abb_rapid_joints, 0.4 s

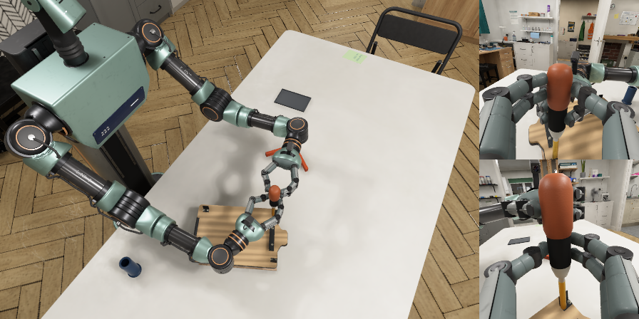R joints 40 -4 49 90 -76 0, 661 31 206, 19 98 4, 98 -19 -2, 22, tips 0 -19 144, 12 20 146, -12 20 146. L joints 42 4 57 92 -84 9, 661 43 256, 15 -99 -1, -99 -15 0, 26, tips 0 22 145, 12 -21 145, -12 -21 145. Torso joints 671. Base. Camera 831 -374 1088, -32 46 -83, 86 51 -5
T_ROB_R: MoveAbsJ [39.9,-4.0,49.0,89.5,-76.1,-0.4], vmax, fine, tool0;
T_ROB_R: g_MoveTo 21.8;
T_ROB_R: Set_thumb [0.0,-19.4,144.1];
T_ROB_R: Set_index [11.5,19.6,145.8];
T_ROB_R: Set_middle [-11.5,19.5,146.5];
T_ROB_L: MoveAbsJ [41.9,4.0,56.7,91.8,-83.6,8.7], vmax, fine, tool0;
T_ROB_L: g_MoveTo 26.3;
T_ROB_L: Set_thumb [0.0,22.2,145.4];
T_ROB_L: Set_index [11.5,-21.0,145.2];
T_ROB_L: Set_middle [-11.5,-21.3,145.3];
Set_torso [671.2];
Set_base [0.0,0.0,0.0];

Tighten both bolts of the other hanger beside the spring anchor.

T_ROB_R: MoveAbsJ [40.2,-3.9,48.2,89.7,-76.2,-0.8], vmax, fine, tool0;
T_ROB_R: g_MoveTo 7.3;
T_ROB_R: Set_thumb [0.0,11.3,128.0];
T_ROB_R: Set_index [11.5,-5.0,135.0];
T_ROB_R: Set_middle [-11.5,-8.6,133.4];
T_ROB_L: MoveAbsJ [42.1,4.0,56.1,91.8,-83.7,8.4], vmax, fine, tool0;
T_ROB_L: g_MoveTo 11.4;
T_ROB_L: Set_thumb [0.0,-10.2,129.4];
T_ROB_L: Set_index [11.5,4.3,134.8];
T_ROB_L: Set_middle [-11.5,3.8,135.1];
